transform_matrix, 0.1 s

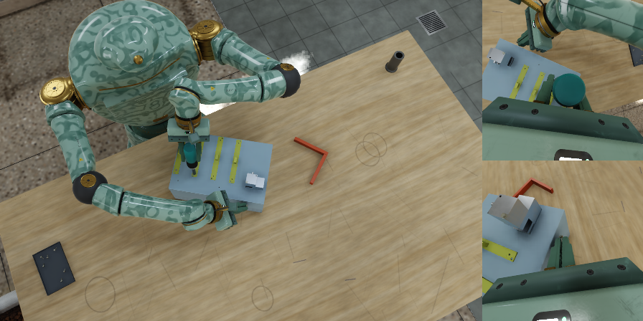R 626 122 128, 6 70 -71, 100 -9 0, 2. L 461 36 294, 44 -24 -87, -41 -91 5, 33. Base. Camera 864 8 1384, -29 13 -95, 43 90 0
right matrix: 0.063 0.996 0.063 0.626 0.704 -0.089 0.705 0.122 0.708 0.000 -0.706 0.128; gripper: 0.002
left matrix: 0.803 -0.406 0.436 0.461 -0.330 -0.913 -0.241 0.036 0.495 0.049 -0.867 0.294; gripper: 0.033
base: 0.000 0.000 0.000

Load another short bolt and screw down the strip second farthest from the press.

right matrix: 0.063 0.996 0.063 0.627 0.704 -0.089 0.705 0.122 0.708 -0.001 -0.707 0.128; gripper: 0.000
left matrix: 0.812 -0.413 0.412 0.463 -0.343 -0.910 -0.235 0.035 0.472 0.049 -0.880 0.287; gripper: 0.001
